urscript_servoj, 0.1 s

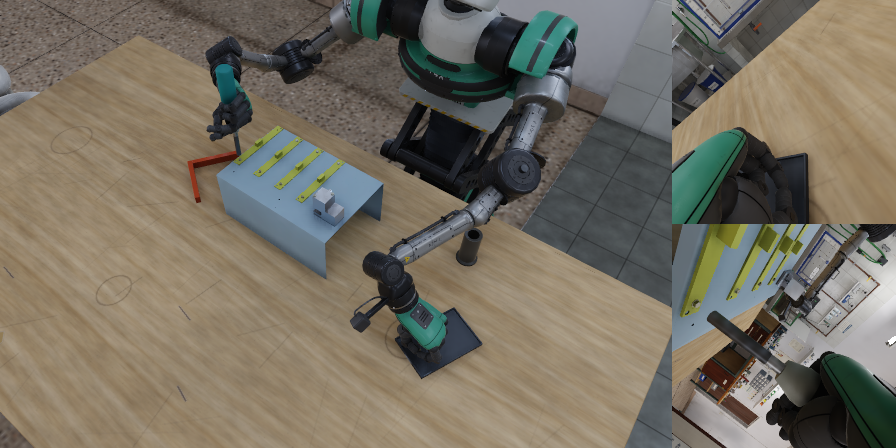R joints 38 40 2 108 89 -56 -124, 634 -241 262, 98 16 -8, -17 98 -11, 0, tips 15 53 119, 23 43 123, 5 36 118, -9 39 72, -22 38 69. L joints 84 17 -62 41 26 -102 107, 683 299 12, 0 0 -100, 2 -100 0, 0, tips 17 -40 106, 19 -53 107, 6 -44 65, -10 -42 58, -22 -41 53. Torso joints 158. Base. Camera 1151 454 1013, -50 -38 -78, -60 80 -1
servoj([0.6573, 0.7043, 0.0421, 1.8881, 1.5569, -0.9755, -2.1652]) # right
rq_move(255) # right
set_thumb([0.015, 0.053, 0.119]) # right
set_index([0.023, 0.043, 0.123]) # right
set_middle([0.005, 0.036, 0.118]) # right
set_ring([-0.009, 0.039, 0.072]) # right
set_little([-0.022, 0.038, 0.069]) # right
servoj([1.4688, 0.2918, -1.0799, 0.7155, 0.4534, -1.7830, 1.8678]) # left
rq_move(255) # left
set_thumb([0.017, -0.040, 0.106]) # left
set_index([0.019, -0.053, 0.107]) # left
set_middle([0.006, -0.044, 0.065]) # left
set_ring([-0.010, -0.042, 0.058]) # left
set_little([-0.022, -0.041, 0.053]) # left
set_torso([0.158])
set_base([0.000, 0.000, 0.0000])

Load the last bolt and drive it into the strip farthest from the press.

servoj([0.6607, 0.7085, 0.0397, 1.8888, 1.5552, -0.9793, -2.1547]) # right
set_thumb([0.029, 0.077, 0.102]) # right
set_index([0.014, 0.023, 0.110]) # right
set_middle([0.004, 0.032, 0.114]) # right
set_ring([-0.010, 0.040, 0.066]) # right
set_little([-0.021, 0.039, 0.060]) # right
servoj([1.4691, 0.2905, -1.0798, 0.7140, 0.4533, -1.7833, 1.8674]) # left
set_thumb([0.018, -0.041, 0.105]) # left
set_index([0.020, -0.050, 0.106]) # left
set_middle([0.006, -0.044, 0.066]) # left
set_little([-0.022, -0.041, 0.052]) # left
set_base([0.000, 0.000, 0.0001])
